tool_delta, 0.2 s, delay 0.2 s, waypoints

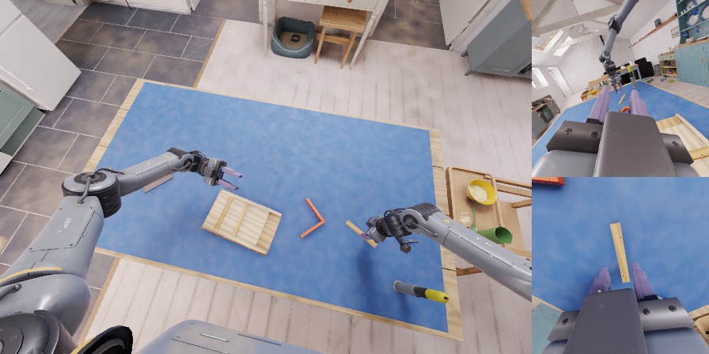R 422 852 90, 0 100 -1, 68 0 73, 41. L -107 678 246, 87 -18 -46, -33 50 -80, 36. Base. Camera 934, 0 93 36, 100 0 0

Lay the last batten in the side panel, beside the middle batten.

R497501544500500500493 L500500501500500500500 B500500500
